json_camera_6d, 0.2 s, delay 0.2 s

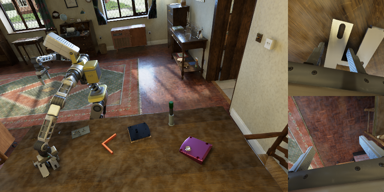R -954 -149 1573, 12 82 57, 4 56 -82, 110. L -647 467 1145, -2 74 67, -72 45 -52, 55. Base. Camera 987, -11 -82 -57
{"right": {"position": [-0.954, -0.149, 1.573], "rotation": [0.992, -0.121, -0.029, 0.044, 0.565, -0.824], "gripper": 0.110}, "left": {"position": [-0.647, 0.467, 1.145], "rotation": [0.692, 0.491, -0.529, -0.722, 0.455, -0.522], "gripper": 0.055}, "base": [0.000, 0.000, 0.000]}

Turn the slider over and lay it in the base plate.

{"right": {"position": [-0.954, -0.149, 1.573], "rotation": [0.992, -0.121, -0.030, 0.044, 0.565, -0.824], "gripper": 0.110}, "left": {"position": [-0.647, 0.466, 1.145], "rotation": [0.691, 0.492, -0.529, -0.722, 0.452, -0.524], "gripper": 0.015}, "base": [0.000, 0.000, 0.000]}
